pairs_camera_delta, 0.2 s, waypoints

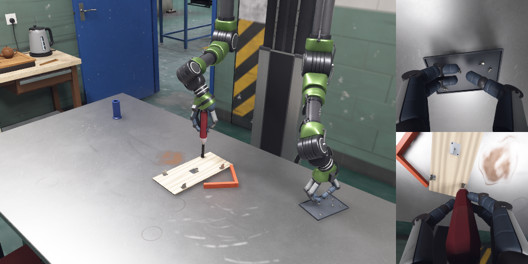R 25 -17 1513, -1 89 46, -89 -22 40, 19, tips 0 -18 145, 12 18 146, -12 17 145. L 434 239 1322, -1 88 47, 96 -13 25, 12, tips 0 15 129, 12 -14 130, -12 -14 130. Base. Camera 836, 2 -89 -46

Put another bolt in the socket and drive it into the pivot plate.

R: position x=+0 y=+5 z=+4 rotation rx=-0.1 ry=+0.1 rz=-0.1 grip=-15 thumb thumb_x=+0 thumb_y=+18 thumb_z=-7 index index_x=+0 index_y=-17 index_z=-6 middle middle_x=+0 middle_y=-16 middle_z=-7 | L: position x=-2 y=-1 z=-1 rotation rx=+0.5 ry=-23.1 rz=-12.0 grip=+1 thumb thumb_x=+0 thumb_y=+0 thumb_z=+0 index index_x=+0 index_y=+1 index_z=+0 middle middle_x=+0 middle_y=+0 middle_z=+0 | base forward=+0 left=+0 turn_left=+0.0
